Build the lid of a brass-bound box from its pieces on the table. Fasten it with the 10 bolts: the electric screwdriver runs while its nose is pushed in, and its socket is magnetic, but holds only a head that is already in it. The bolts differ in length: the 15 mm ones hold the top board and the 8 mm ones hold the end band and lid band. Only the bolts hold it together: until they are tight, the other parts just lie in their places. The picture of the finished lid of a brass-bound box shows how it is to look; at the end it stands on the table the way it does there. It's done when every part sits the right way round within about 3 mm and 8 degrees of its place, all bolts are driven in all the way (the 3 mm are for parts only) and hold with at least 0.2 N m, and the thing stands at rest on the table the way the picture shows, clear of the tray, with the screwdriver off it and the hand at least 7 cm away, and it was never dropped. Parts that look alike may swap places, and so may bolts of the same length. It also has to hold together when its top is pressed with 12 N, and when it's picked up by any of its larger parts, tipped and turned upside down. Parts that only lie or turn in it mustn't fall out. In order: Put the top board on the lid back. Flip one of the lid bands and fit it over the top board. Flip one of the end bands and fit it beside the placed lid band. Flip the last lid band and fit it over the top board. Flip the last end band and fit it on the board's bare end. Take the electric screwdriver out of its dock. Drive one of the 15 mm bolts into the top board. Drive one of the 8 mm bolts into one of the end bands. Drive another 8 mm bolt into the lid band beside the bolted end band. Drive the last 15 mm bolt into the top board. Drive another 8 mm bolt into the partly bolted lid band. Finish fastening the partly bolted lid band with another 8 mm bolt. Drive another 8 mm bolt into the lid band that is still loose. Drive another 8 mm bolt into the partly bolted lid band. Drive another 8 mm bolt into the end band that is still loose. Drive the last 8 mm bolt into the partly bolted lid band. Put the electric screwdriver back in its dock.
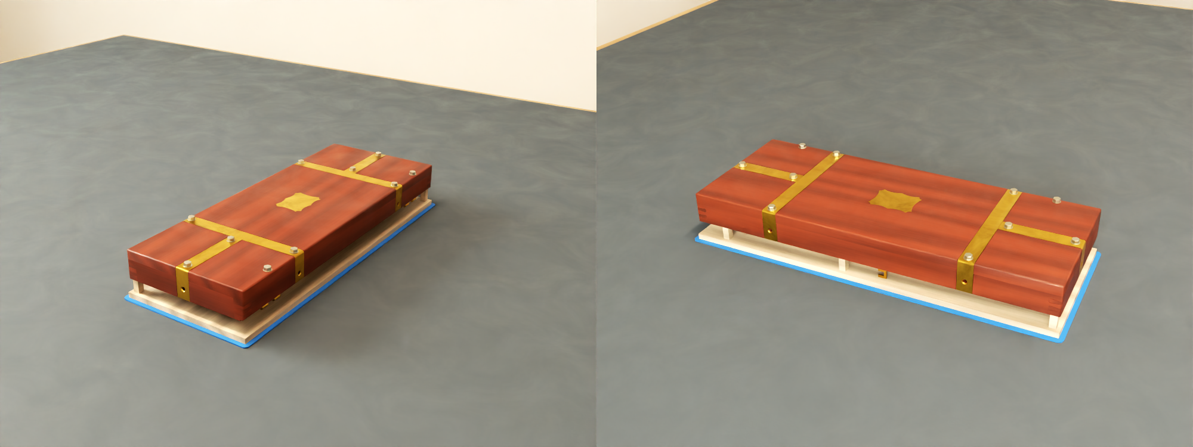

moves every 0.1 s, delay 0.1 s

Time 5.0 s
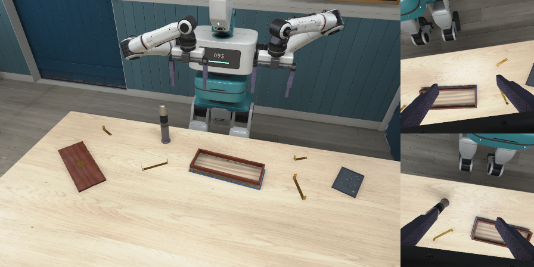C538 R487660534500600502597500477128e425627559 L572657515501600500597499475128e634598556

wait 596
B505500500
B517500500
B533500500
B546500500
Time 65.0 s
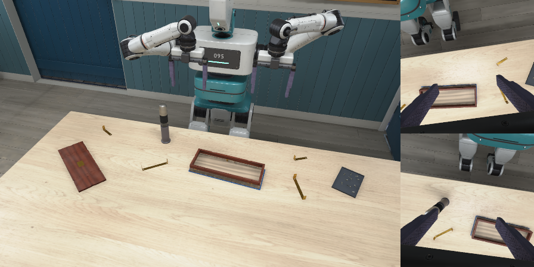C538 R487659532500600501597500477128e424627556 L572657513501600499597499475128e634598554

B551500500
B550500500
B541500500
B527500500
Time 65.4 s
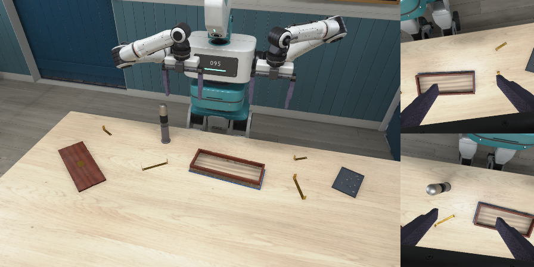C538 R481660511500600502597500477128e419627535 L567657491501600500597499475128e629598533

B511500500
hold
hold
hold
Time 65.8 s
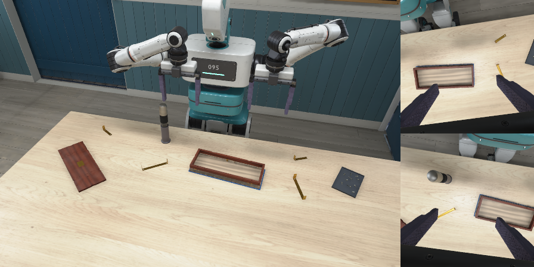C538 R480660504500600502597500477128e418627528 L565657484501600500597499475128e627598526

hold
hold
hold
hold
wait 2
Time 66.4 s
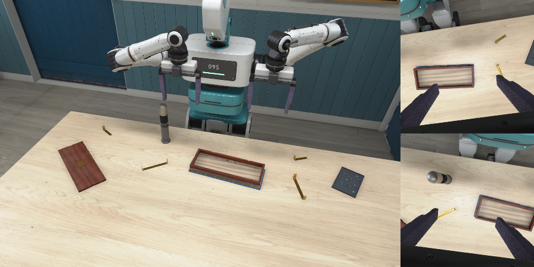C538 R480660504500600502597500477128e418627529 L565657485501600500597499475128e627598526

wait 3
L500500499
L501500497498500500500
L502501492496500501500
L504501488494500502500e505500506
L505500483491499502500
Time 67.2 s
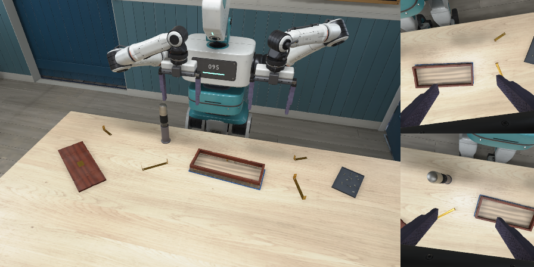C538 R480660504500600502597500477128e418627529 L566657483501600497597498475128e628598527

L506498478489499502500e507501511
L508498473487500503500e509502513
L510496469484501503500e511503515
L511493467481502503500e513504516
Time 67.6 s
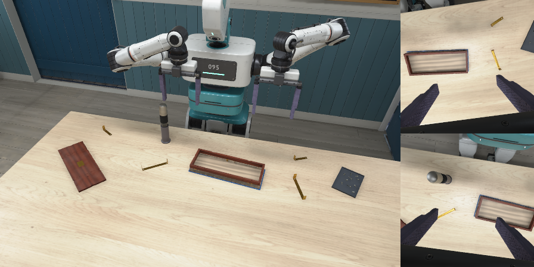C538 R480660504500600502597500477128e418627529 L568657474497598481597498476128e631599531

L512490465480503503500e514506518
L512486464478504502500e515508519
L511483464476506502500e516511519
L509478465475508502500e516513520
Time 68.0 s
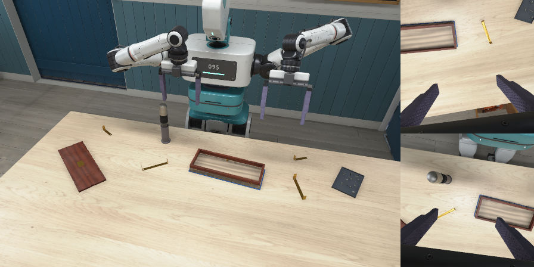C538 R480660504500600502597500477128e418627529 L574653459492588453596495472128e637601538

L507475468474510501500e516515520
L502471473472512500500e517517519
L496468480471514500500e517519518
L489466487471516499500e516522516
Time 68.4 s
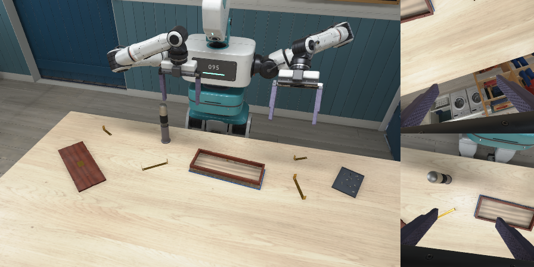C538 R480659504500600502597500477128e418627529 L577642445480564425591483462128e644608547

L481464495470518498500e515525513
L473462505468520497500e514527511
L467459516467523496500e513528508
L463457526465524496500e512530504
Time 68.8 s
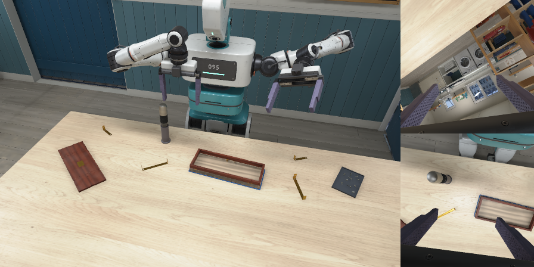C538 R480660504500600502597500477128e418627529 L569627443459526413578460451128e650618553

L463456534464524495500
L464459541463523493500
L468464545463522492500
L472474547464520491500e504525490
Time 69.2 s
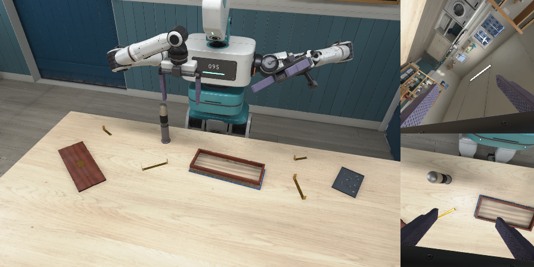C538 R480660504500600502597500477128e418627529 L553609457430488430555428457128e655630553

L476484547465519489500e502523488
L478496546467518487500e501521486
L480509543468517485500e500518485
L481520539469516483500e498514483
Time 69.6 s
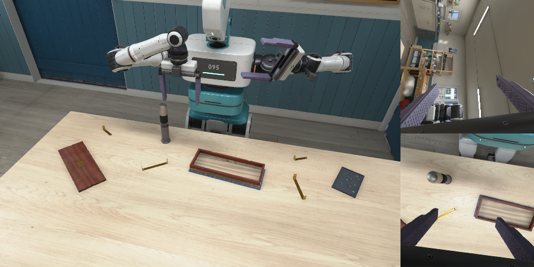C538 R480660504500600502597500477128e418628529 L542602477410474464532406489128e656640549

L484532533471514480500
L488540527473513479500
L491547521474513477500
L496552513476511476500e495507480
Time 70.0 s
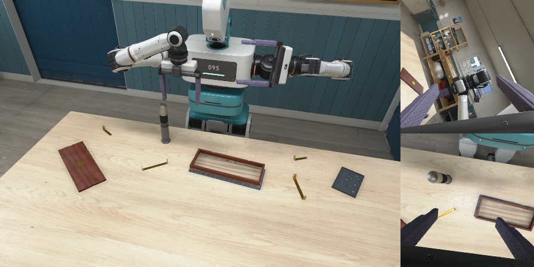C538 R480659504500600502597500477128e418628529 L535614492400493494506404528128e655645542

L501555505478509475500e495502483
L506555499479508474500e494499483
Re501502500 L511553492481507474500e494499483
L516549487483505475500
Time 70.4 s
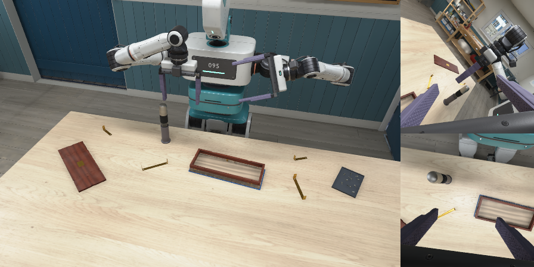C538 R480659504500600502597500477128e417626528 L535637495405530505479423560128e652647534

L522549481481505471500e493494483
L526544476482504471500
L525535478487501476500e494493488
Re502503501 L525528478489500479500
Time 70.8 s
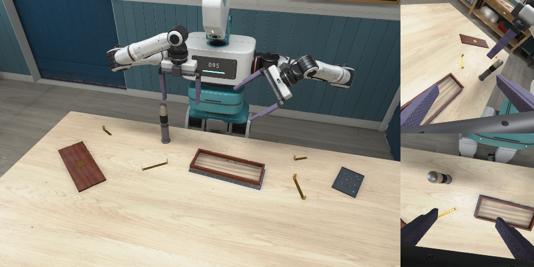C538 R480659504500600502597500477128e417627528 L542656488422563500461451578128e650645528

L525521479490500481500e495493491
Re502502500 L523516480491499483500
L521510482492499485500e497489496
L519510484494498488500
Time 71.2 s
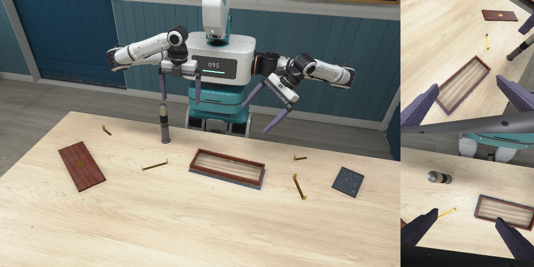C538 R480659504500600502597500476128e417627528 L553665479443581489450477583128e648644524

L516504487495498490500
L512505492497499492500
L508502493497499495500
L505501497
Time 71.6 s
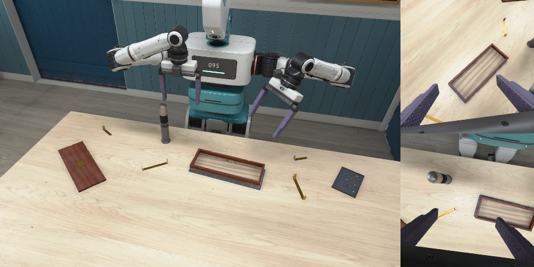C538 R480660504500600502597500477128e417627528 L560668473457588482446491583128e647641522

L502500500
hold
hold
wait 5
L500500500500500499500
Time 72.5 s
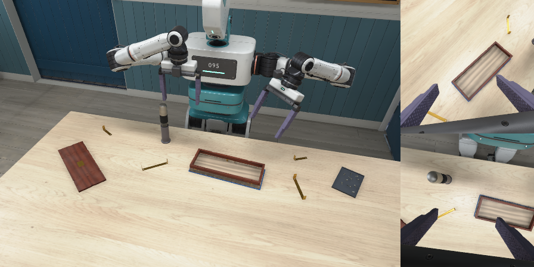C538 R480660504500600502597500477128e417627528 L561669472459589480445493583128e647641522

hold
hold
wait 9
R498501500500501500500
R494503499500503500500e494498505
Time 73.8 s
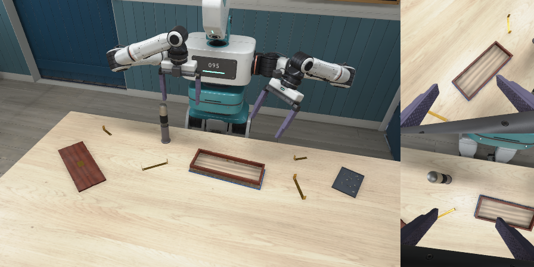C538 R480660504500600502597500477128e417627528 L561669472459589480445494583128e646641522

R488507498500507500500e488494512
R480510497500512500500e481491520
R471514495500517500500e476490527
R463518494500521500500e474489532
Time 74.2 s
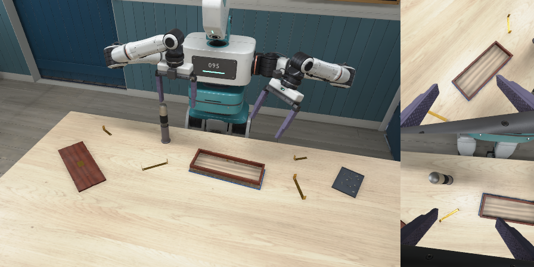C538 R475662503500600502594501466128e412625533 L561669472459589480445494583128e646641522

R458521493500524500500e474495532
R455522493500526500500
R454523494500526500500
R454523493500526500500
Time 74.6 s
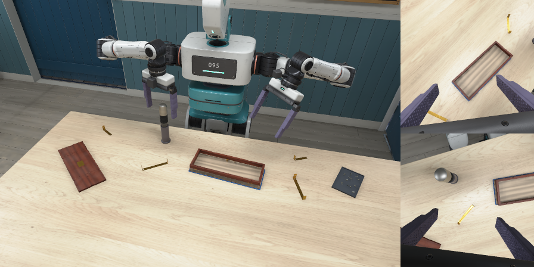C538 R457671501501600502576501436128e401624546 L561669472459589480445494583128e646641522

R454523493499526501500
R454522492499526501500
R454522493500526500500e489510520
R454522493500526500500
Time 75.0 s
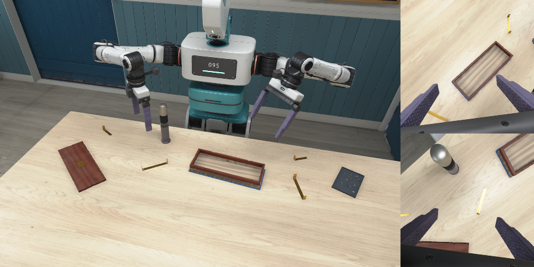C538 R437681498502600501545500411128e393631556 L561669472459589480445494583128e647641522

R455522493500526501500
R454523493500526501500
R454523493500526501500
R454523493500526501500
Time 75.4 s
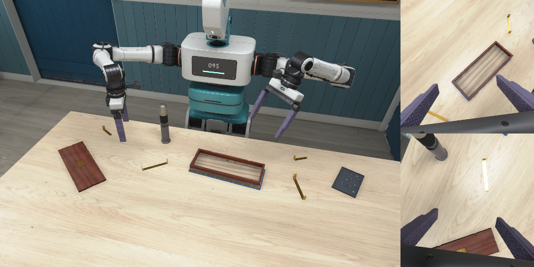C538 R417691495503600501507501400128e390636563 L561669472459589480445494583128e646641522

R454523493499526501500
R454522493499526501500
R454522493499526501500
R455523493500526500500
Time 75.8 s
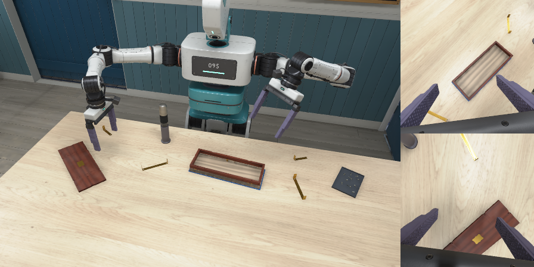C538 R397701491503600500467501406128e388640565 L561669472459589480445494583128e646641522

R455523493500525500500
R457523492499525501500
R462523493499522501500
R468523494499518501500
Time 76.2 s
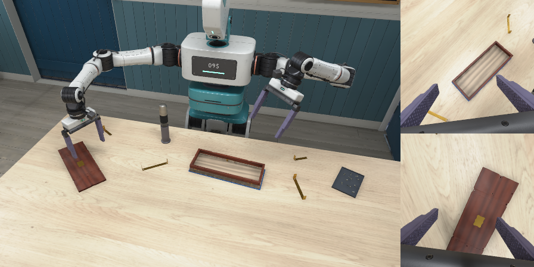C538 R378712488503600500433502425128e389644562 L561669472459589480445494583128e646641522

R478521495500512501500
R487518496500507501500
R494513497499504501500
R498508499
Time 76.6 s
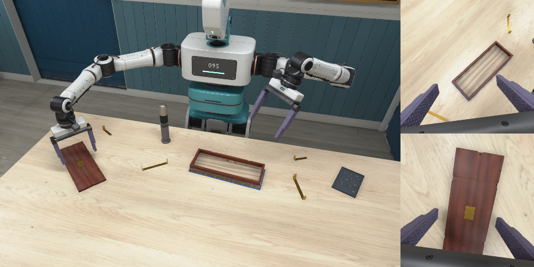C538 R367721487503600499420502441128e391648556 L561669472459589480445494583128e646641522

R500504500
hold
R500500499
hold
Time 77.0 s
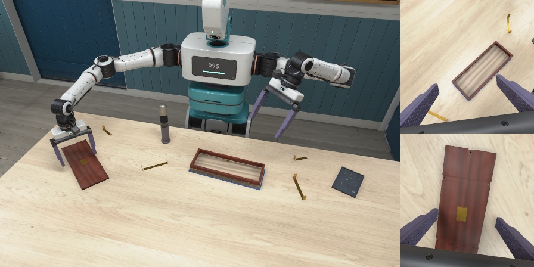C538 R367723486502600499419501442128e391649557 L561669472459589480445494583128e646641522

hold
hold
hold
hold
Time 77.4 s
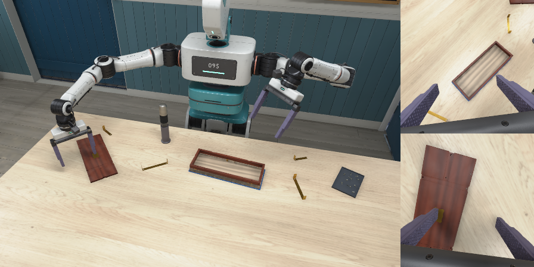C538 R367723486502600498419501442128e391649556 L561669472459589480445494583128e646641521

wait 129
R501500502
R505500505500501500500
R510500511500503500500
R517500519500505500500
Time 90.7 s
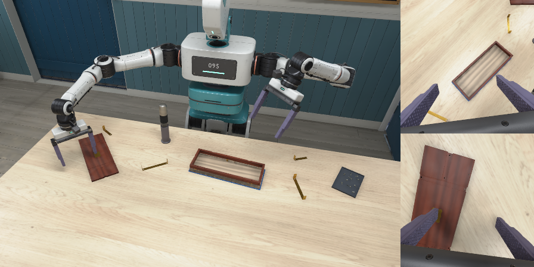C538 R368723487502600498418501442128e391648558 L561669472459589480445494583128e646641521

R522500524500506500500
R525499526500506499500
R523499524501505499500
R517500517501504499500
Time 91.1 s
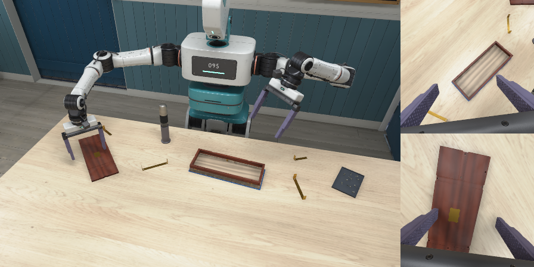C538 R376723497501600498414500449128e387648571 L561669472459589480445494583128e646641522

R510501509
R504500504500501499500
R501500501
hold
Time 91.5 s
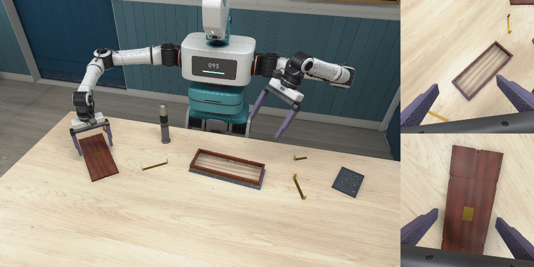C538 R381723502502600498412501453128e385648576 L561669472459589480445494583128e646641522

hold
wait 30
R500501500
R499504500e500497498
R499509500500500501500
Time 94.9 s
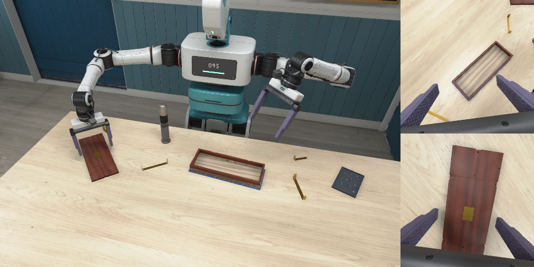C538 R381723501502600498412501453128e385648576 L561669472459589480445494583128e646641521

R499515499
R499518500
R499515500
R500511500
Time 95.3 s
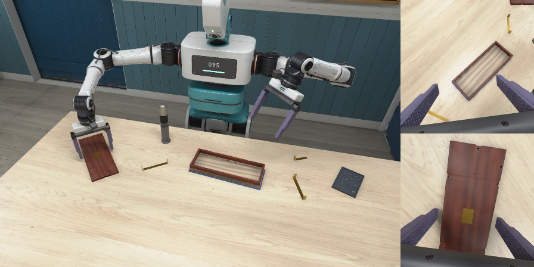C538 R381729501501600498412501453128e386648575 L561669472459589480445494583128e647641522

R500507500
hold
R500501500
R500500500500500500460
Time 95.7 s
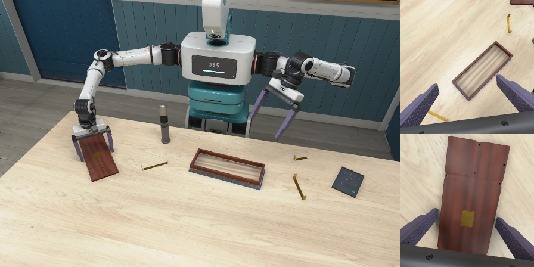C538 R381732501501600498412500453128e386649575 L561669472459589480445494583128e647641522

R500500500500500500460
R500500500500500500460
hold
R500500500500500500460
R500500500500500500490
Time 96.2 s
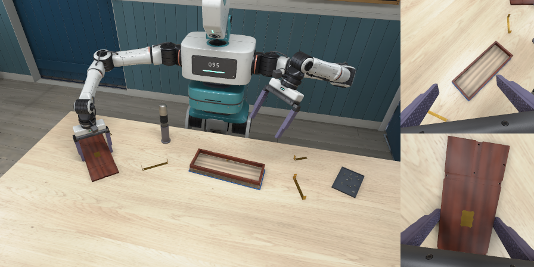C538 R381732501501600498412500453117e386649574 L561669472459589480445494583128e647641522

R500500500500500500490
R500500500500500500490
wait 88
R500499500 L501499499
R500496500 L505498499
R500491500 L512495497
R500484500 L521492495
R501477499 L530490493
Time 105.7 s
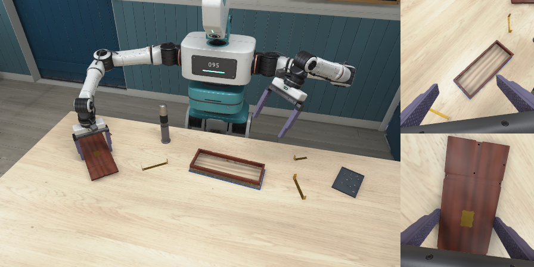C538 R381730502501600498412500453117e386649575 L565667471459589480445494583128e647641523

R502471499 L540489491
R507470499501499500500 L546491489
R516471497500497500500 L549496488
R527475495500496500500 L550501487500500500500
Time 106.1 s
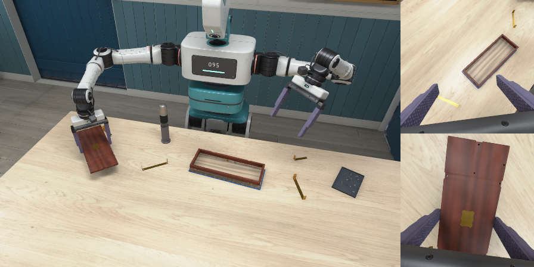C538 R383718501501600499413501452117e385646576 L583663467459589480445493583128e651642530

R537479494500495500500 L550506487
R545482493500493500500e502492489 L547510489
R550483492501493499500 L539511490e503504508
R552484491501493499500e505492480 L529510492
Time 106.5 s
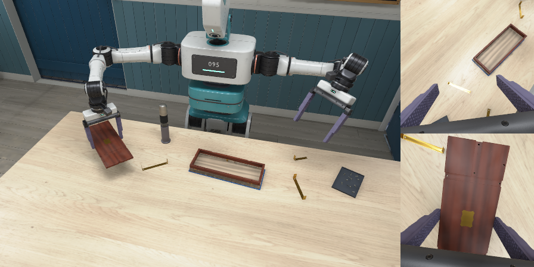C538 R400709498501600498417500444117e386643573 L604666462458589481445493583128e653643537

R553486491500492499500 L519508494e500505501
R553486491500492500500e508490476 L511504497
R552490493500493500500
R552491492500493499500 L501500500
